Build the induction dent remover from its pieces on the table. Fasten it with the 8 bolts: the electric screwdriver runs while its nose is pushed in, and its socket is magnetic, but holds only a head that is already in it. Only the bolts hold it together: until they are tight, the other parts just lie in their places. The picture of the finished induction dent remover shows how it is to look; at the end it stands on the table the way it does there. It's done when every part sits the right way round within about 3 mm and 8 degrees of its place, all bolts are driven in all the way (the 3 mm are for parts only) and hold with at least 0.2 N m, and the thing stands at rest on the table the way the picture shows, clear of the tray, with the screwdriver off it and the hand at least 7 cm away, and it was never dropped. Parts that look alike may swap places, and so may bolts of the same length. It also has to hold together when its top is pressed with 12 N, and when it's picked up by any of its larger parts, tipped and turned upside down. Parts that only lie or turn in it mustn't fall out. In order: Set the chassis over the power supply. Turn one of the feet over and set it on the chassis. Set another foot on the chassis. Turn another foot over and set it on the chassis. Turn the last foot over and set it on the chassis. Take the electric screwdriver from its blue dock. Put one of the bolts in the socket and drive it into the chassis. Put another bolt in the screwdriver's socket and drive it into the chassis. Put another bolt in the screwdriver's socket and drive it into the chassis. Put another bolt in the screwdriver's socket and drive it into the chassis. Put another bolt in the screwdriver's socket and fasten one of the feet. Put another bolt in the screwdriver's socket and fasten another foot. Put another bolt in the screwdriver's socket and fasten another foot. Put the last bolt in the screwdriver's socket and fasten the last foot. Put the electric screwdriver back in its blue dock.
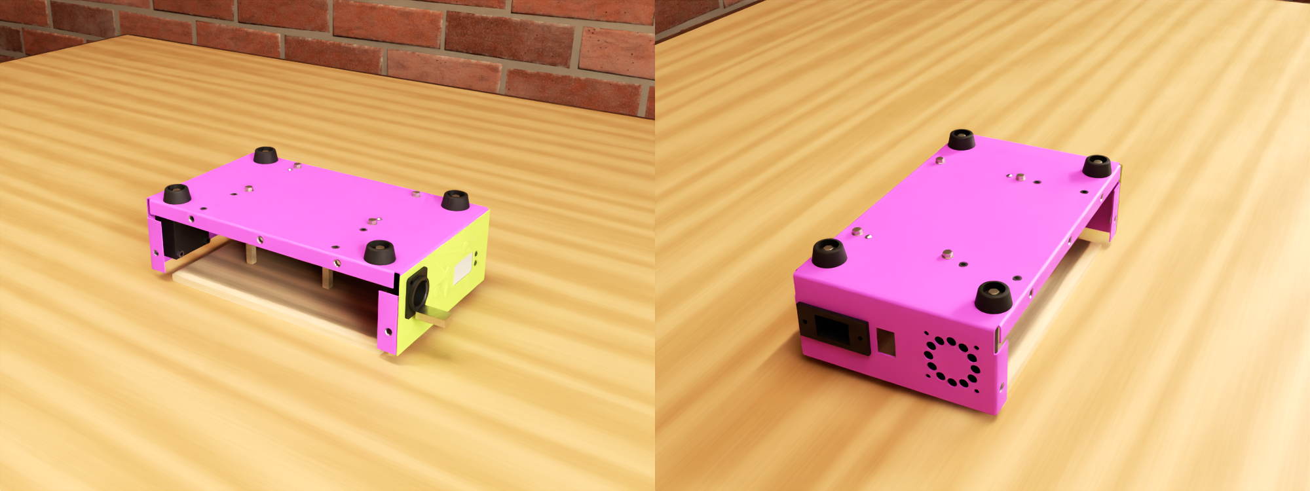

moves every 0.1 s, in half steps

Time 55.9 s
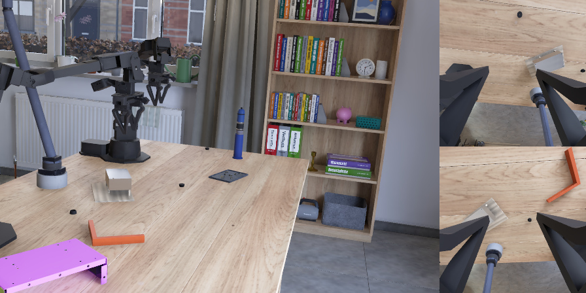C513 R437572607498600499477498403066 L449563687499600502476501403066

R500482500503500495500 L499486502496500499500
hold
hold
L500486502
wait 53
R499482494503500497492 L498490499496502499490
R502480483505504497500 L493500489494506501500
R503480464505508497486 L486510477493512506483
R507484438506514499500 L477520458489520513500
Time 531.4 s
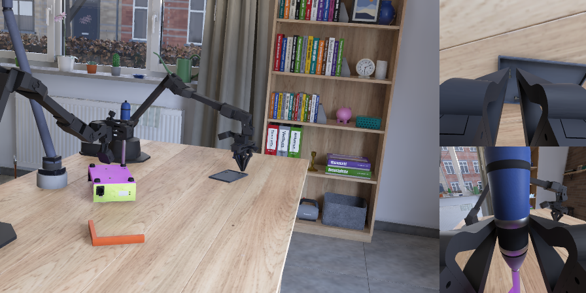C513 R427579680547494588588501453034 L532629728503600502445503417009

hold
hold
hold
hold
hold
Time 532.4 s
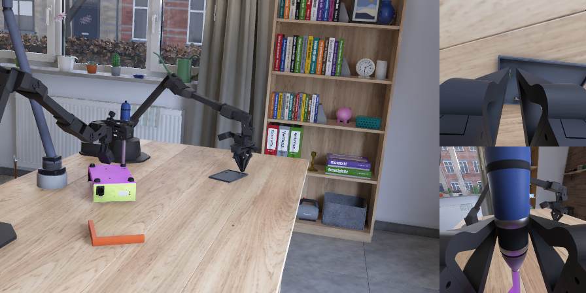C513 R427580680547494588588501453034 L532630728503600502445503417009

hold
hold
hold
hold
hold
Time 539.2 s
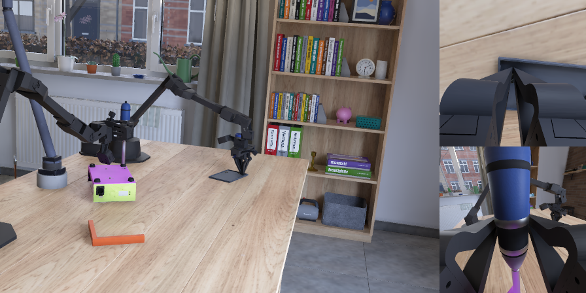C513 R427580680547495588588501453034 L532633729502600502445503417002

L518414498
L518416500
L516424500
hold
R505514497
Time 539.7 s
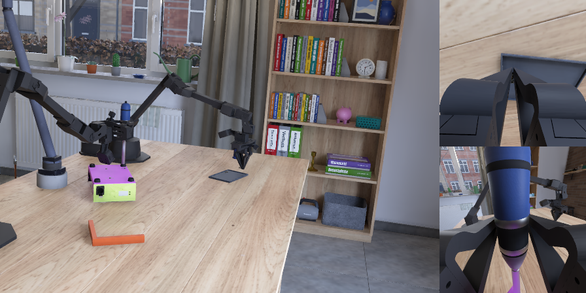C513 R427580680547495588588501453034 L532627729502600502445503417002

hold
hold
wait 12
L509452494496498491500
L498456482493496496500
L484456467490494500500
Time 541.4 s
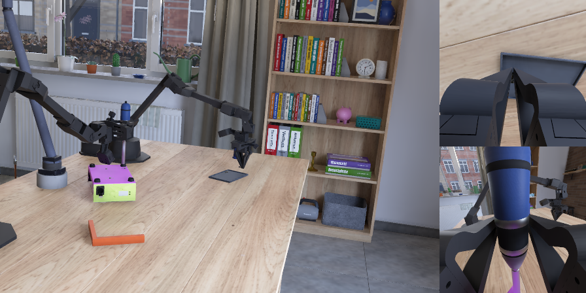C513 R427580680547495588588501453034 L531626728501600501446501416002

L466456447485490506500
L449454426480486511500
L430454408476484518500
L415454398471480524500
L403454390470478530500
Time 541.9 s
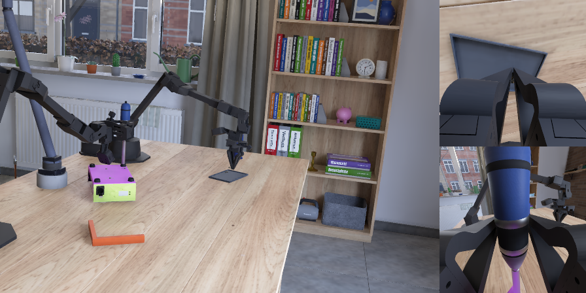C513 R427580680547495588588501453034 L519625714487598488457483411002

L394456388469474534500
L387458386472474536500
L383458387473474540500
L381454387475474541500
L382446389476472545500
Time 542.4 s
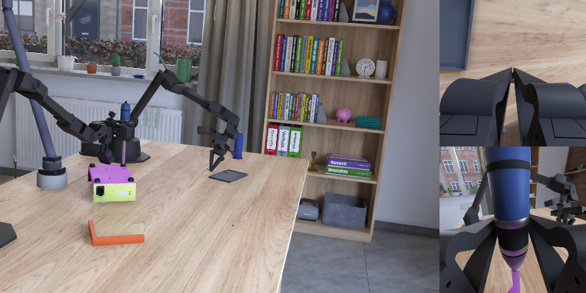C513 R427580680547495588588501453034 L497623694463587468483460410002

L379440394479472548500
L376432399480472552500
L373430404483474554500
L372424406485474557500
L370420409486474561500
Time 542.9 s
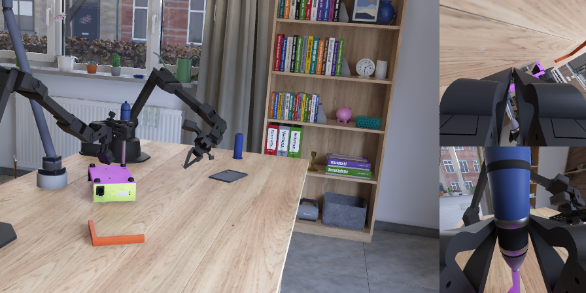C513 R427580680547495588588501453034 L473616675441565452519454413002

L371414413490474566500
L372408418493474570500
L379408427497474571500
L388412437499476572500
L403426448502480567500
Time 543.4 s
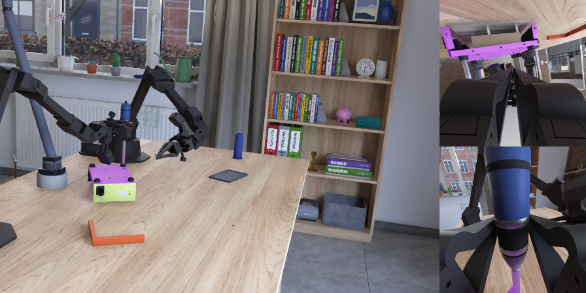C513 R427580680547495588588501453034 L449605661427532440554473420002

L421444458505482561500
L442460467506486550500
L463472476503490536500
L478480485502494524500
hold
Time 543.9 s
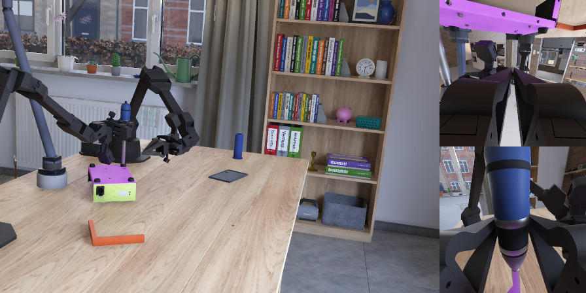C513 R427580680547495588588501453034 L440601655425514435565494424002

hold
hold
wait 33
R503508497498502500500 L497486497
R502500500500502500500 L500484498496500499500
R502488500502500500500 L500480498
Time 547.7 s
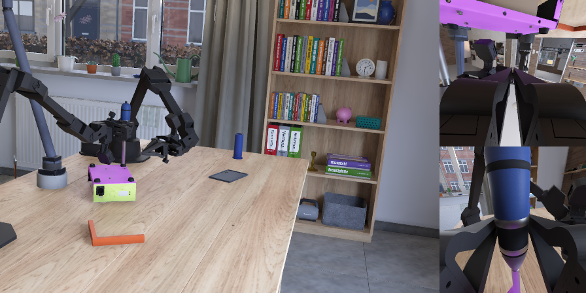C513 R427580680547495588588502453034 L439601655425513435565496424002

R500478500505500497500 L501478498495500497500
R500466500507500494500
R502454500511500493500
R500442500
R497428503511500493500
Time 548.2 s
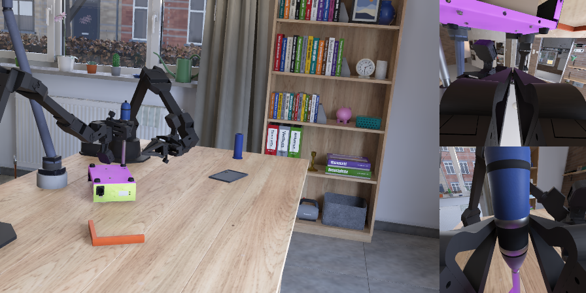C513 R427579680547494588588501453034 L439601655425513435565496424002

R495414505
R495400505
R495382503
R494362500
R499340494520500489500
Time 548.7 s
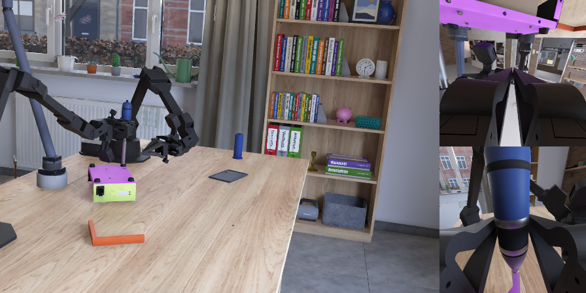C513 R427579681547499588588501453034 L439601655425513435565496424002

R505322486522502488500
R511338479518504489500
R517348469516506490500
R528348454516510490500
R537350441516512490500
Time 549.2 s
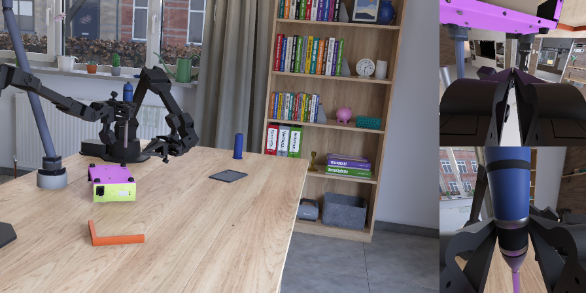C513 R429562679549495587587501451034 L439601655425513435565496424002

R546364429516516490500
R554386420512518491500
R558406418512518491500
R556426420512518491500
R550452434511514493500
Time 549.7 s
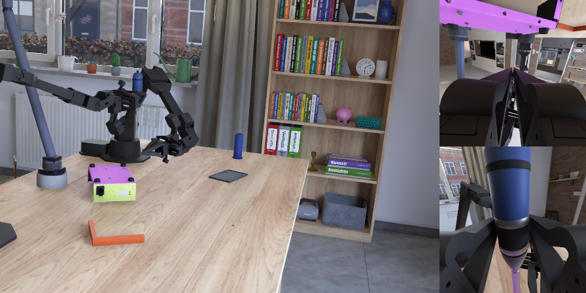C513 R440552668558493581582501442034 L439601655425513435565496424002

R538474453507512494500
R523482469
R511486479
R504486484
R505488488507500496500
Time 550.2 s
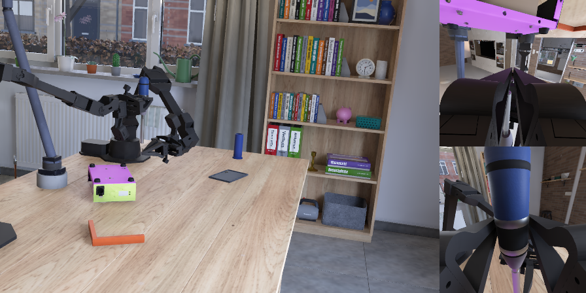C513 R445555662561493579579500438034 L439601655425513435565496424002

R506486490
R506484490
hold
hold
hold
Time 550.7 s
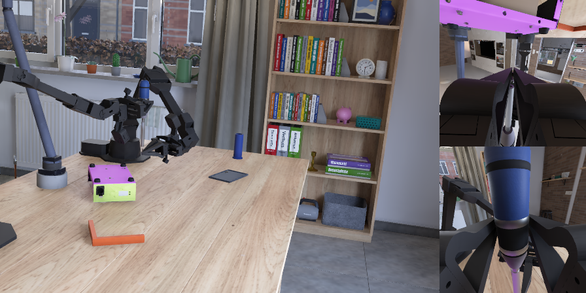C513 R446558662561493579579501439034 L439601655425513435565496424002

hold
hold
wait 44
R502470491
hold
R501474489
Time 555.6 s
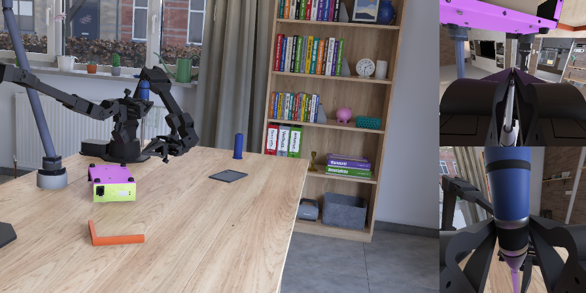C513 R446558662561493579579501439034 L439601655425513435565496424002

R502474491
R502474491
R502474493
R502476493
R502478493
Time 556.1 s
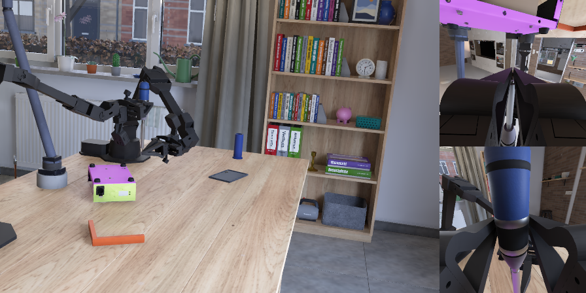C513 R446559661561493579579501439034 L439601655425513435565496424002

hold
hold
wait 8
R503480495 L501474496493500498500
R500494498502500500500 L500464494491500496500
R498508500499500502500 L500456494489500497500
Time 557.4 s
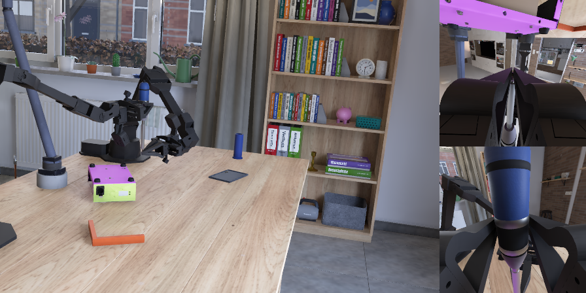C513 R446559661561492579579501439034 L439601655425513435565496424002

R499524502495500505500 L500446492487500497500
R499530502493500506500 L500442492485500498500
R499530502
hold
hold
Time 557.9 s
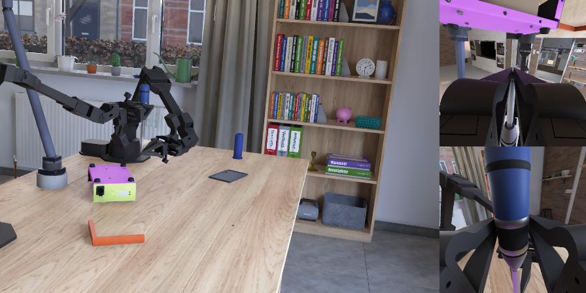C513 R446561661561494579579502439034 L439601655425513435565496424002

hold
hold
R498506500498500500500 L502448493487500497500
R498482499503500497500 L505462495491498496500
R497466497507500494500 L507470494493498498500
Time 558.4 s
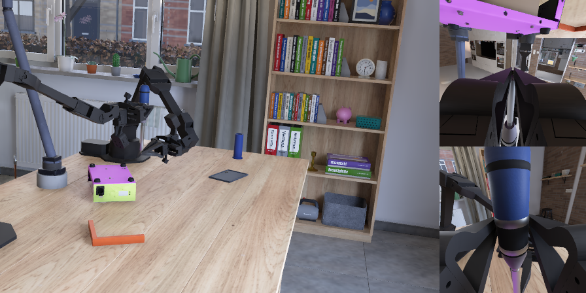C513 R446561661561494579579502439034 L439601655425513436564496424002

R497464497 L507472494
L507470494
hold
hold
hold
hold
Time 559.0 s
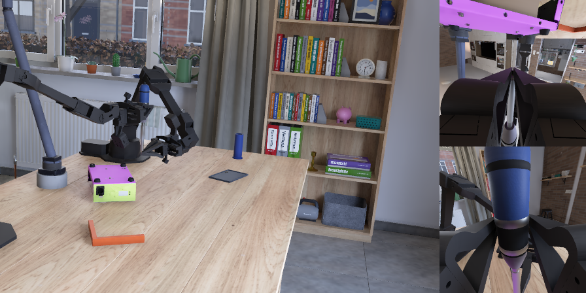C513 R446561661561494579579502439034 L439601655425514436565496424001

hold
hold
hold
hold
hold
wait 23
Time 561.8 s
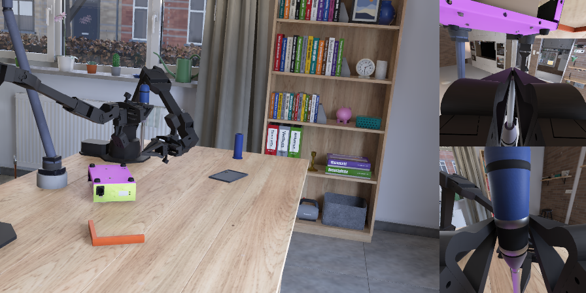C513 R446561661561493579579501439034 L439601655425514435565496424001

hold
L505470495491498498514
L505470495491498498512
hold
L505472497493500498500
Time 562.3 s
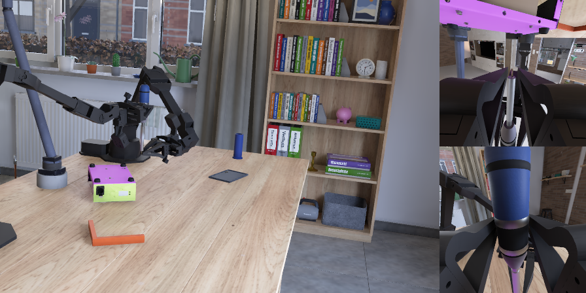C513 R446561661561494579579502439034 L439601655425513435565496424013

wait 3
R497462497507500494500 L505476497
R497460497
R497460497508500492500 L511474501495500495500
L516470504494500491500
L525464508490502486500
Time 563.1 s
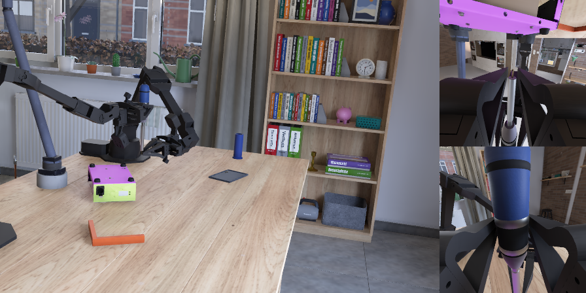C513 R446561661561493579579502439034 L440601656425514436564495424013

R495460495 L531454509484502479500
R490454486509500494500 L537440507478502468500
R481446474 L538428505471504458500
R469444458 L532418496466508445500
R455436443512500491500 L526410487461514435500
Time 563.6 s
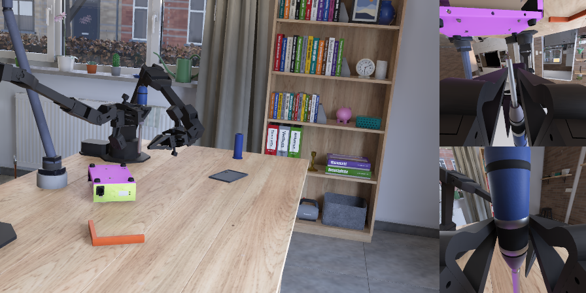C513 R444562658561495579579501439034 L445595657426522436558473423013

R442446426 L515406478459518428500
R431460414510498491500 L501410469456522424500
R421472404 L479418458456528424500
R418480401 L459434450459534426500
R418486403509498494500 L440460443463538427500
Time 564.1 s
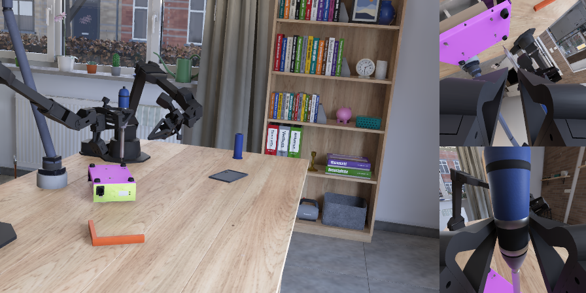C513 R431564643561494579579501439034 L444586651431541441523435427013

R422492410 L429486437466542428500
R428494425509496494500 L420502435466542430500
R438496441 L417510438467540434500
R449496459507496494500 L424520445471536443500
R461498475505498497500 L436522452476530452500
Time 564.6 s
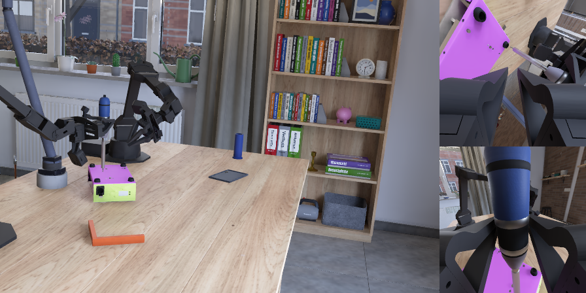C513 R420570630560494580580501440034 L429592640438560450473424441013

R472502488 L454518464483522463500
R481506497 L469512475487514474500
R485502500 L484500483490508484500
R490504502
R493498504
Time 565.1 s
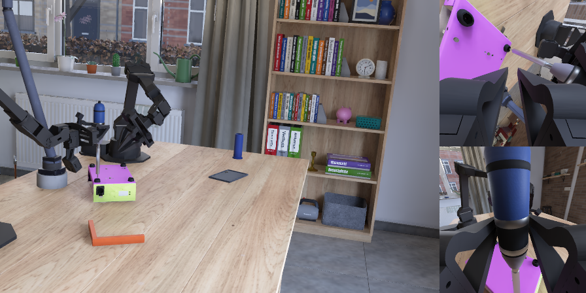C513 R417574629560494580580501440034 L424596637442566452458426448013

R495492503
hold
hold
hold
hold
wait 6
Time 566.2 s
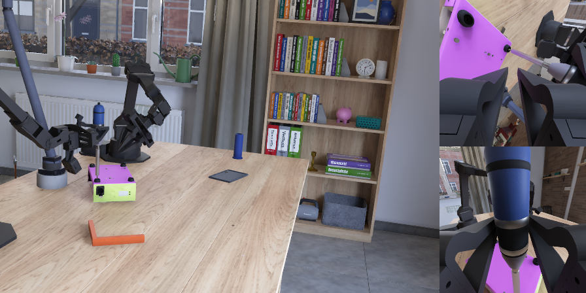C513 R416575629560494580580501440034 L424596637442566452458426448013

hold
hold
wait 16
R499482502
hold
hold
